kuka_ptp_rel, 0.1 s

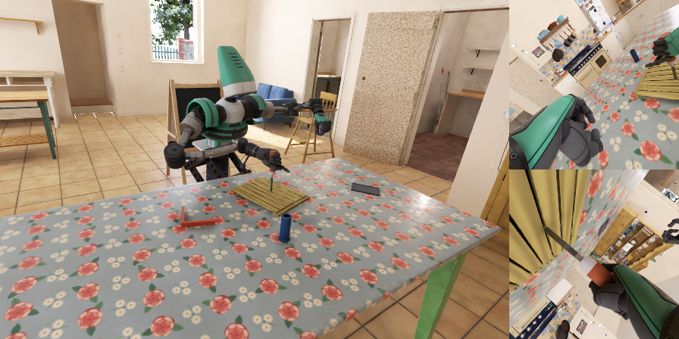R joints 49 57 -53 133 -4 -52 -28, 570 -142 926, 93 -34 -11, 31 93 -20, 0, tips 32 78 94, 29 110 121, 5 34 71, -9 30 66, -21 28 65. L joints 82 76 -52 113 91 -56 1, 551 240 1008, 22 -14 -97, -79 55 -26, 3, tips 18 -34 107, 18 -60 108, 6 -43 74, -10 -40 66, -21 -39 59. Torso joints 170. Base. Camera 1310 -1151 1424, -61 69 -38, 73 68 6

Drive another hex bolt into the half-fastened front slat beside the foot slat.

R: PTP_REL {A1 -0.30, A2 -0.09, A3 -0.09, A4 -0.23, A5 -0.44, A6 0.24, A7 0.17}
L: PTP_REL {A1 0.01, A2 -0.09, A3 -0.02, A4 -0.08, A5 -0.04, A6 -0.04, A7 -0.01}
L: GRIP(2.7)
